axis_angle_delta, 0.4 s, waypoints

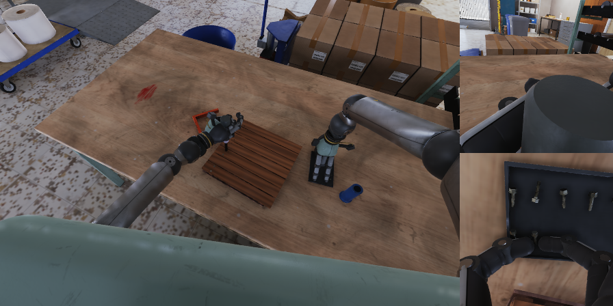R 602 -302 3, 0 1 -100, -100 -3 0, 4, tips 0 -12 129, 23 102 129, 0 10 131, -23 103 129. L 634 44 190, 77 -64 2, -64 -77 4, 0, tips 0 -3 137, 23 31 54, 0 16 78, -23 34 49. Base. Camera 121 9 768, 51 7 -86, 14 -99 0

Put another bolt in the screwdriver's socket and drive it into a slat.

right position: 0.0 0.0 -0.2; rotation: -0.06 1.00 -0.03 0.2; gripper: 0.0; thumb: 0.0 0.3 -0.1; index: 0.0 0.0 0.0; middle: 0.0 -0.5 -0.1; ring: 0.0 -0.1 0.1
left position: -0.1 0.0 -0.5; rotation: -0.55 -0.82 -0.14 0.6; thumb: 0.0 -1.4 -0.7; index: -0.1 -4.1 -3.3; middle: 0.1 -2.8 -5.9; ring: 0.1 -4.6 -3.0
base: 0.0 0.0 0.0
